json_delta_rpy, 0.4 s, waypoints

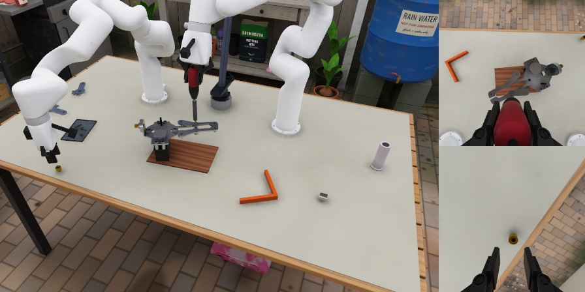R 653 -396 86, 0 1 -100, 87 50 0, 37. L 336 27 321, 38 0 -93, 2 -100 1, 36. Camera 1285 499 881, -72 -28 -64, -37 93 0

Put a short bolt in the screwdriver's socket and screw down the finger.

{"right": {"position": {"x": 0.1, "y": 0.1, "z": 0.0}}, "left": {"position": {"x": -1.6, "y": -0.6, "z": -1.7}, "rotation": {"roll": -0.1, "pitch": 0.0, "yaw": 0.0}, "grip": 0.00}}
